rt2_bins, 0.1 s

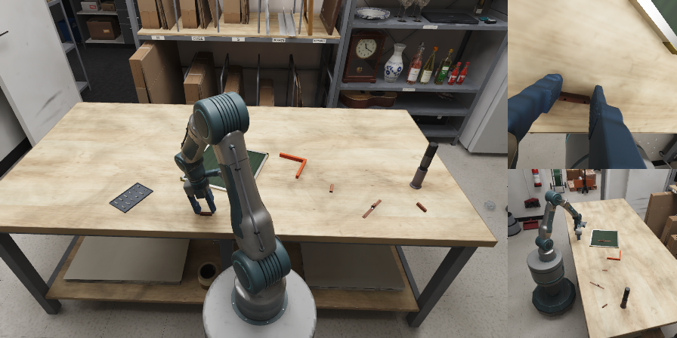R 379 194 23, -1 -24 -97, -2 -97 24, 45. Base. Camera -472 14 926, 77 2 -63, 3 -100 1

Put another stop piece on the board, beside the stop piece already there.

0 128 128 132 128 128 128 148 128 128 128
